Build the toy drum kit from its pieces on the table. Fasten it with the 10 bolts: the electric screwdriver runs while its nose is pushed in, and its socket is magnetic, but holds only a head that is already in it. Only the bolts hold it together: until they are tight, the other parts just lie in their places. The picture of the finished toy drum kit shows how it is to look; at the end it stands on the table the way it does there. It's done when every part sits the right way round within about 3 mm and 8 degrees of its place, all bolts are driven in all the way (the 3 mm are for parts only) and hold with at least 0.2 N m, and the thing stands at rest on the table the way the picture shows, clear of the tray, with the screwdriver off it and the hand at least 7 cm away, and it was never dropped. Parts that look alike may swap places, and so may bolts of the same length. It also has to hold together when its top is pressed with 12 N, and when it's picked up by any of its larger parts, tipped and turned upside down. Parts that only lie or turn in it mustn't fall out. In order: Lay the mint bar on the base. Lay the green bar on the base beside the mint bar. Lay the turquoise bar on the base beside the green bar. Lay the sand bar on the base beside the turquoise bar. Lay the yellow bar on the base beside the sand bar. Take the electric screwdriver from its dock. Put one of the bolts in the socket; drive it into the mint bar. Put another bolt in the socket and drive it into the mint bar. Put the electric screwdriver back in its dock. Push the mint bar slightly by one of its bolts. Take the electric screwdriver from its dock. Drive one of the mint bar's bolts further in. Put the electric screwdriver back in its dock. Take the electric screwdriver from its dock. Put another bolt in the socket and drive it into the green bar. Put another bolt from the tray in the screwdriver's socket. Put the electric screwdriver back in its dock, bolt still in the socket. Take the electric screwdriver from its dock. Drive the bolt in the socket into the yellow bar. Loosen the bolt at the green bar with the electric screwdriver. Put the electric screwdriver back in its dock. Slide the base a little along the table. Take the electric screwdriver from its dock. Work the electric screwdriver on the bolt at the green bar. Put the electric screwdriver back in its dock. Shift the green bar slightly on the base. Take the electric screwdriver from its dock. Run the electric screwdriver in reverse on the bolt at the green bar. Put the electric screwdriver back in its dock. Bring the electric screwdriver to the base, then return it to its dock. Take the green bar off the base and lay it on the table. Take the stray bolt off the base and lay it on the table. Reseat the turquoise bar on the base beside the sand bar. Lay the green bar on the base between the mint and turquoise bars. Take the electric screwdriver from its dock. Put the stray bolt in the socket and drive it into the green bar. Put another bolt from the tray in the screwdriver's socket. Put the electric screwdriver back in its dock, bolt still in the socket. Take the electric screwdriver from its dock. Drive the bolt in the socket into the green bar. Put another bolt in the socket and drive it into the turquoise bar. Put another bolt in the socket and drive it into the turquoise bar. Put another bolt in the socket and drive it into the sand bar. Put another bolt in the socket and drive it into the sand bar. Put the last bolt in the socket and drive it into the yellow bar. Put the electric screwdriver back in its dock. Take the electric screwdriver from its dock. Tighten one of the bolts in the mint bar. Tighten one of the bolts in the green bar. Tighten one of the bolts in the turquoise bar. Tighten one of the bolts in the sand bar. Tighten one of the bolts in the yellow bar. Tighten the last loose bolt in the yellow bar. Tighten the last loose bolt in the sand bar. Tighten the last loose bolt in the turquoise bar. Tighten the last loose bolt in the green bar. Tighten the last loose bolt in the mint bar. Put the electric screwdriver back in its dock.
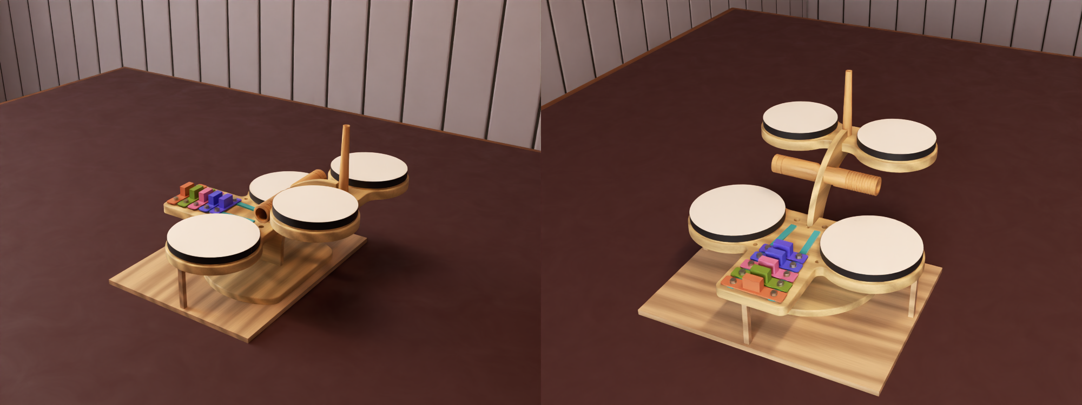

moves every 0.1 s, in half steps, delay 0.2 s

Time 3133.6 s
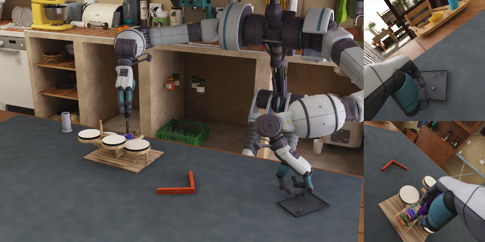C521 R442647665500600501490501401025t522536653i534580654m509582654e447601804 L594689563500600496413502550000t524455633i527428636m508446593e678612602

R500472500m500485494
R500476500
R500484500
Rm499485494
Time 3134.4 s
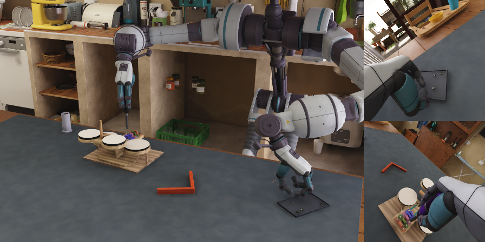C521 R442642665500600501490501401025t522536653i534580654m509582654e447599804 L594689563500600496413502550000t524455633i527428636m508446593e678612602

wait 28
L501502497
L496506490500498500500
L492512484
L487518475
L489522474
L493522481
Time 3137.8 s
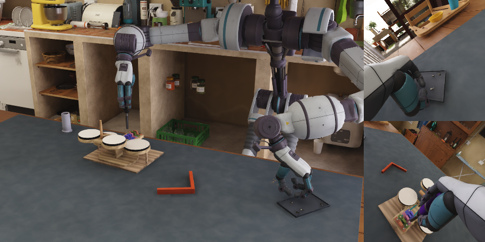C521 R442642665500600501490501401025t522536653i534580654m509582654e447599804 L593691561500600496413502549000t524455633i527428636m508446593e676614602

L496520490
L498514497
hold
hold
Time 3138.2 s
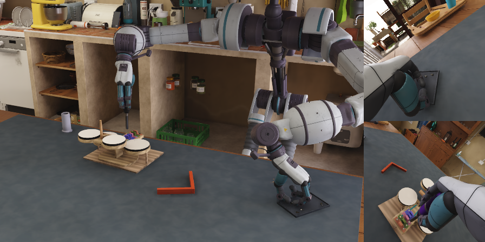C521 R442642665500600501490501401025t522536653i534580654m509582654e447599804 L591695557501600496413502549000t524455633i527428635m508446593e673616602

hold
hold
Rt502527491
Lt501500500
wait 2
Lt500497500i500503500
Lt499495500i500505500
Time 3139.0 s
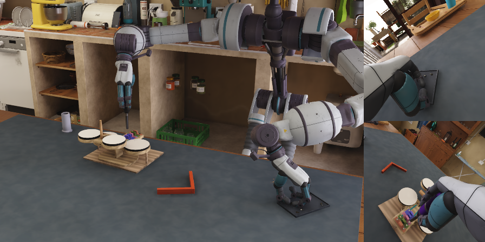C521 R442642665500600501490501401025t522536653i534581654m509582654e447599804 L591695557500600496413502549000t524455633i527428635m508446593e673616602

hold
Lt500496500i501504500
Lt500500499i500501500
Lt500499499i500501499m500500497
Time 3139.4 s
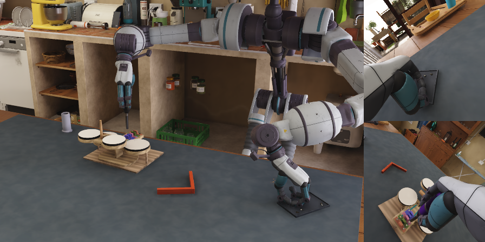C521 R442642665500600501490501401025t522536653i534581654m509582654e447599804 L591695557500600496413502549000t524451633i528433635m508446593e673616602

Li500501499
Li500501500m501500496
hold
Lt501499500m500500498
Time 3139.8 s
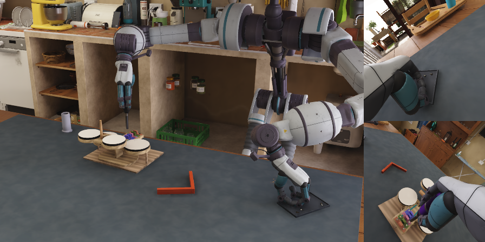C521 R442642665500600501490501401025t522536653i534581654m509582654e447599804 L591695557500600496413502549000t524450633i528434635m509446589e673616602

hold
Lm500500499
hold
hold
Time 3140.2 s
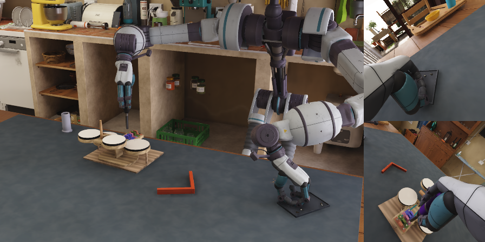C521 R442642665500600501490501401025t522536653i534581654m509582654e447599804 L591695557500600496413502549000t524450633i528434635m509446587e673616602

hold
Lt500499500
Li500501499m500500499
L500500500m500500498
L499496498t500499499i500502499
L500492500m500500498
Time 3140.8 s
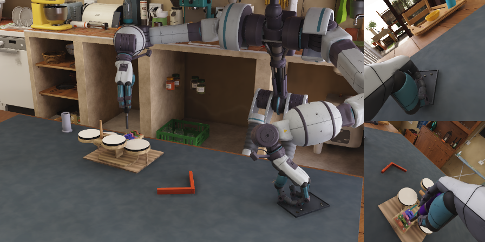C521 R442642665500600501490501401025t522536653i534581654m509582654e447599804 L591695557500600496413502549000t524450633i528434635m509446587e673616602

L498488501
L499488503e501488497
L500488500
hold
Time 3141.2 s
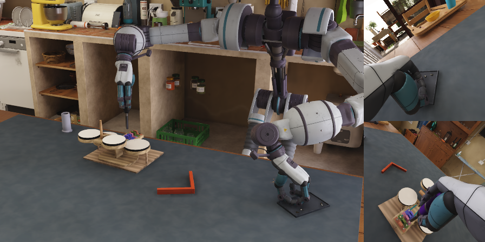C521 R442642665500600501490501401025t522536653i534581654m509582654e447599804 L591694557500600496413502549000t524450633i528434635m509446585e673614602

hold
hold
hold
hold
hold
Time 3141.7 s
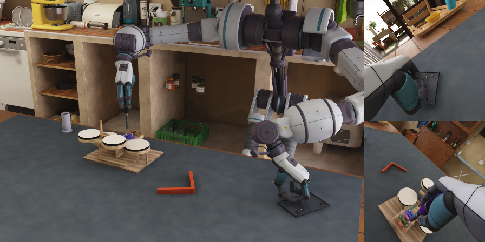C521 R442642665500600501490501401025t522536653i534581654m509582654e447599804 L591693557500600496413502549000t524450633i528434635m509446584e673614602

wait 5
L498500501
L496498500502504499500
L494496501502506496500
L491492501502508496500
L489492502502510496500
L488490503504514495500
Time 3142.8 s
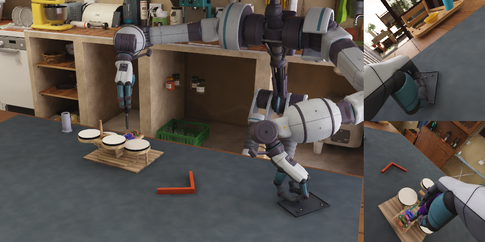C521 R442642665500600501490501401025t522536653i534581654m509582654e447599804 L590692558502600497415503552000t524450633i528434635m509446584e672613601

L484490505506516494500
L481488507507520493500
L479486508506522491500
L476484508508524490500
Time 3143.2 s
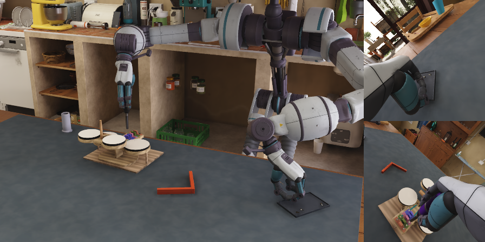C521 R442642665500600501490501401025t522536653i534581654m509582654e447599804 L587690559506600501422505562000t524450633i528434635m509446584e670611600

L473482510507528489500e476476491
L471480511509530488500
L471480511509530488500
L471480511508530486500
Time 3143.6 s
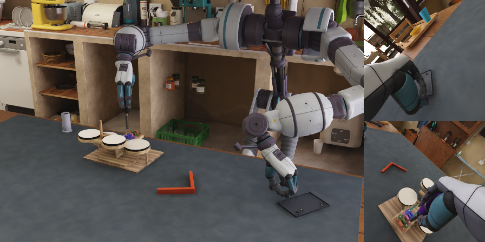C521 R442642665500600501490501401025t522536653i534581654m509582654e447599804 L581686561516599505438507578000t524450633i528434635m509446584e665607599

L470480512508532486500
L468476513507534484500
L468476513505534485500e471470492
L469478515505532485500
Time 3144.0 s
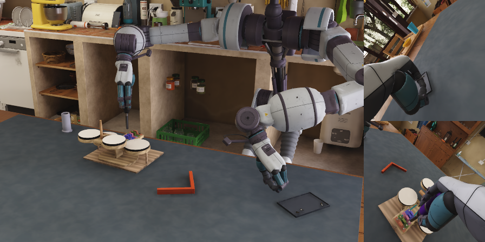C521 R442642665500600501490501401025t522536653i534581654m509582654e447599804 L575682563527596505456508590000t524450633i528434635m509446584e660603598

L466478514504532483500
L468478513502532485500
L471480513500532486500
L472480512499532484500
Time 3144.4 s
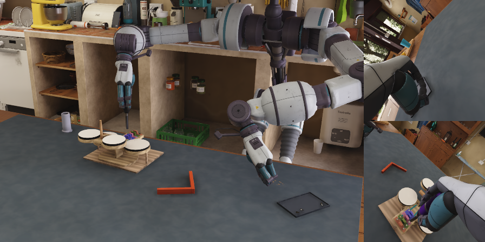C521 R442642665500600501490501401025t522536653i534581654m509582654e447599804 L569677566540592498482509598000t524450633i528434635m509446584e654597596

L471480513499532484500e470468497
L469480515499532484500
L466478514497532483500
L469484515495532484500
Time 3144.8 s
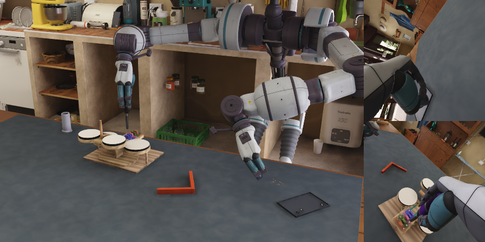C521 R442642665500600501490501401025t522536653i534581654m509582654e447599804 L563672568548587489504511599000t524450633i528434635m509446584e648591596

L470484516495534484500
L473484517495534484500
L475484516493532485500e481470500
L473486514493530488500
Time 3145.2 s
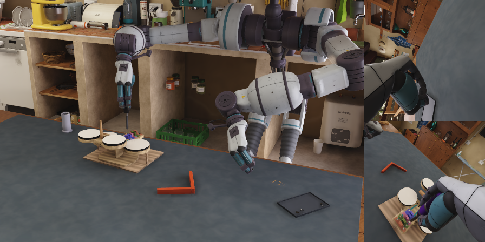C521 R442642665500600501490501401025t522536653i534581654m509582654e447599804 L556668571554579471532512594000t524450633i528434635m509446584e643587596

L472490515493532488500
L470494516490532487500
L472494515490532487500e478476502
R503498498 L472492515488534489500
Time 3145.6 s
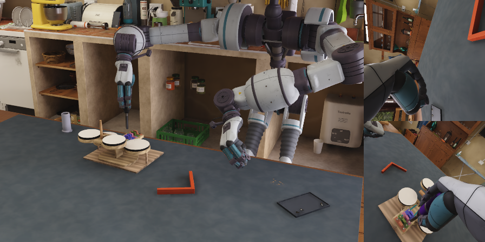C521 R442642665500600501490501401025t522536653i534581654m509582654e447599804 L551666573553573456551514585000t524450633i528434635m509446584e639582596

R508494495 L473492517488534489500
R520488483 L474496519486534490500
R537480468 L475498516486534492500e488480503
R551472454 L478500514486532492500
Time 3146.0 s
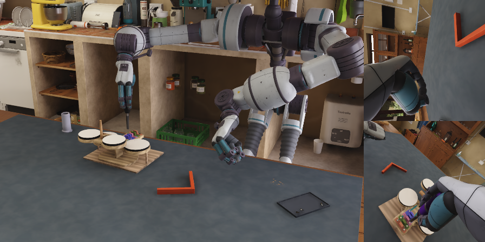C521 R444641664500600501490501401025t522536653i534581654m509582654e447603802 L545664576546563438571516568000t524450633i528434635m509446584e636578596

R558464442500502500500 L479498511487530494500
R565460434 L481502512489528493500
R572460427500500500500 L480500513487528494500
R578464425 L478500514485532495500e506502499
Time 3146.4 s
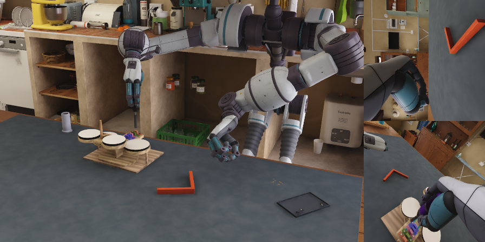C521 R458634651500600501489501401025t522536653i534580654m509582654e446617785 L539664578532553421587517547000t524450633i528434635m509446584e634574597

R579468423e507540378 L476500515485534498500e521518496
R578468421 L478500514485534498500e535532495
R574462421499500498500 L477500512483534499500e539536495
R570468423 L480510513484534501500e541544494
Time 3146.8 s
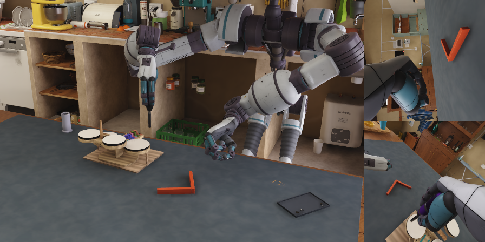C521 R472628636500600501489501401025t522536653i534580654m509582654e447626759 L533663580516544412595519526000t524450633i528434635m509446584e637577596

R567464423 L479506511482534502500e545542496
R570466423 L479502511482532502500e546542498
R576464425 L482500509483532503500e549540500
R582472430 L484506512485532502500e552544501
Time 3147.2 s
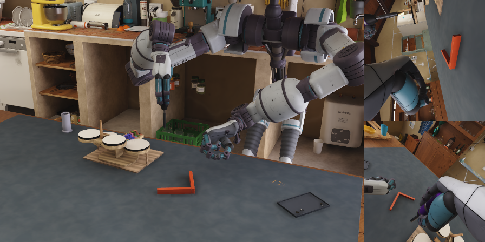C521 R486621620501600501489501401025t522536653i534580654m509582654e451628734 L528663582495532406598520501000t524450633i528434635m509446584e645585596

R583476429 L484500508486530504500e549538503
R583486429 L484502508488528503500
R581494426 L485502507488524503500
R575500427497500499500 L486502504489522505500
